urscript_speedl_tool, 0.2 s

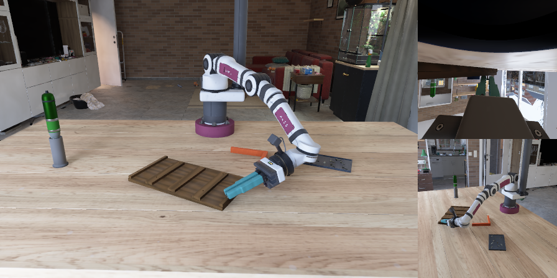R 54 380 655, -87 32 -37, 38 -4 -93, 6. Camera 410, 0 34 94, 100 0 0

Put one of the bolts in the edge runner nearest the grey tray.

speedl(in_tool([0.000, 0.000, 0.000, 0.00, 0.00, 0.00]), a=5)
rq_move(207)
